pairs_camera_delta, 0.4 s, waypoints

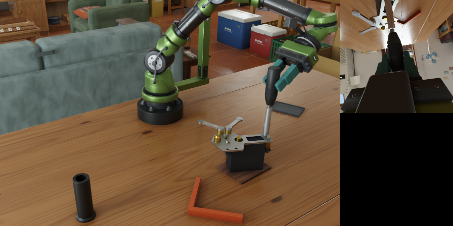R 275 -80 1000, -66 74 -10, 55 38 -74, 33. Camera 647, 0 -89 -46

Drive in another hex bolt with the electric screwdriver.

position x=+0 y=+4 z=+2 rotation rx=+0.1 ry=+0.2 rz=-0.1 grip=-10
